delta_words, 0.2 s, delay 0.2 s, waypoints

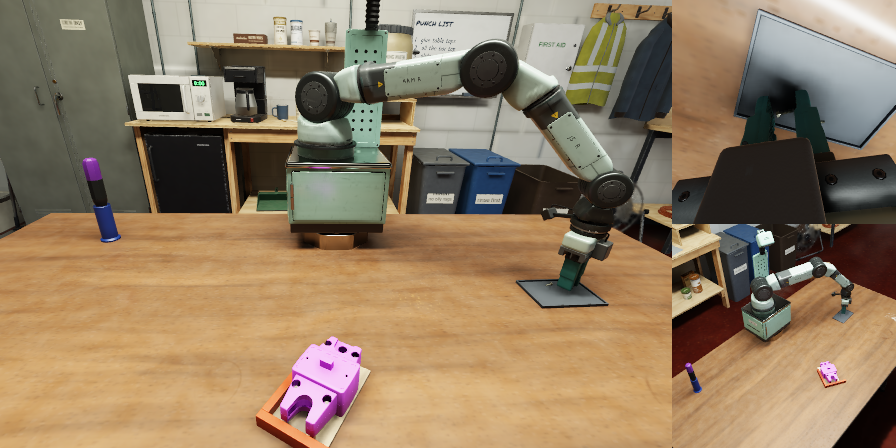R 536 407 629, 0 100 0, -82 0 -58, 23. Camera 1187, 1 41 91, 100 -3 0

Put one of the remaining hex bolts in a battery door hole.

R down 5 near 1 open 10
